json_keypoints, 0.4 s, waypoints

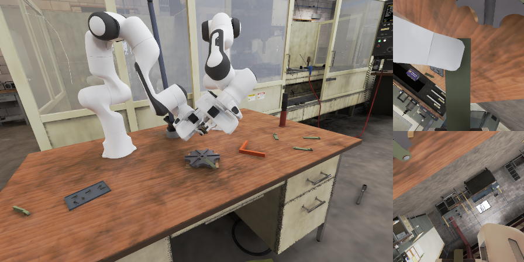R 444 -5 172, 91 19 -36, 4 84 54, 7. L 495 -28 215, -18 -71 -68, 78 32 -54, 18. Camera 1143 -393 473, -84 42 -35, 47 88 -6
{"right": {"points": [334.2, -27.6, 215.6, 443.4, -16.2, 165.2, 444.4, 6.3, 179.7]}, "left": {"points": [517.1, 58.0, 296.4, 510.1, -21.8, 205.0, 480.8, -33.6, 225.4]}}

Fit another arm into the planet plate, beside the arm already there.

{"right": {"points": [334.2, -27.6, 215.9, 442.9, -24.1, 160.3, 444.7, 14.4, 185.1]}, "left": {"points": [517.0, 57.9, 296.4, 503.3, -24.6, 209.8, 487.5, -31.0, 220.7]}}
